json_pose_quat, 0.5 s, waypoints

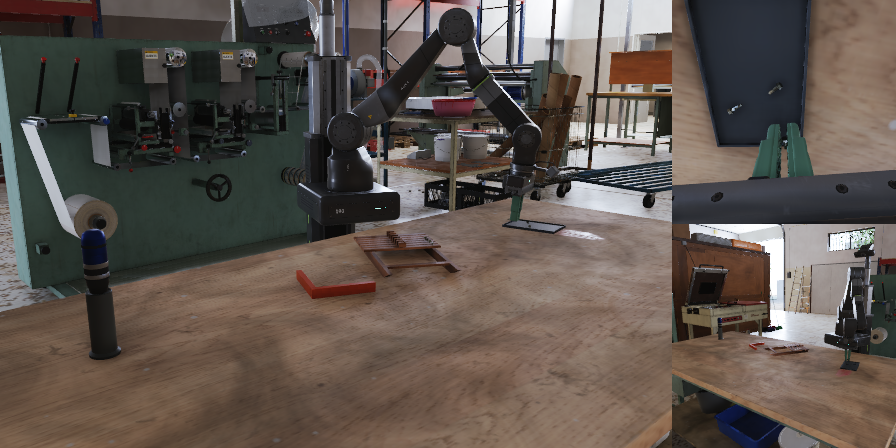R 404 377 31, -7 -6 -100, 63 -78 0, 6. Base. Camera 1902 -624 420, -93 29 -23, 30 95 -1
{"arm": {"position": [0.404, 0.377, 0.031], "rotation": [0.018, 0.942, 0.332, -0.044], "gripper": 0.006}, "base": [0.000, 0.000, 0.000]}

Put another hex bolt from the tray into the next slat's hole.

{"arm": {"position": [0.414, 0.326, 0.077], "rotation": [0.006, 0.995, 0.097, -0.020], "gripper": 0.000}}
